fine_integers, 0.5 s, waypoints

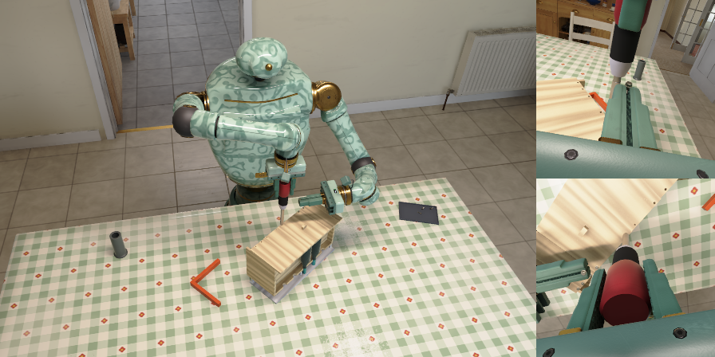R 477 7 333, 0 -1 -100, 1 -100 1, 35. L 467 72 267, 0 -100 -6, -100 0 0, 2. Base. Camera 1487 -243 1318, -73 14 -67, 18 98 1
47739,680,33281,31299,135,-29,3536,46718,7213,26738,12498,-12546,11785,172,0,0,0

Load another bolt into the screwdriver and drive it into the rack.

48066,765,32740,31418,134,85,0,46798,7240,26693,12499,-12539,11780,44,3,20,2
